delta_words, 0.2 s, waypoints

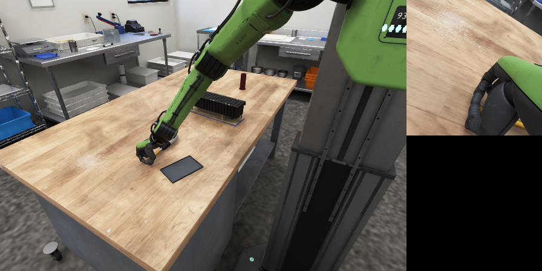R -240 605 729, -7 100 -6, -80 -2 60, 0, tips 18 39 106, 20 52 108, 7 44 65, -10 42 57. Base. Camera 606, 0 54 84, 100 0 0

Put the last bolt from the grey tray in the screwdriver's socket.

R right 2 down 1 tipaway 0 open 1t499504499i500497498m500500501r500500500 B500500500
